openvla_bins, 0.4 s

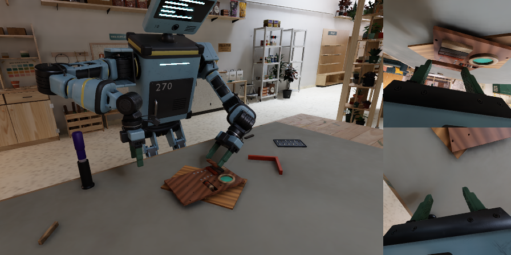R -201 115 790, 3 95 32, 50 26 -83, 70. L 94 133 880, -61 78 -13, 50 26 -82, 69. Base. Camera 472, -3 -95 -31

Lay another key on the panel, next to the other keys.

128 128 128 128 128 128 163 115 142 119 121 127 140 135 128 128 128
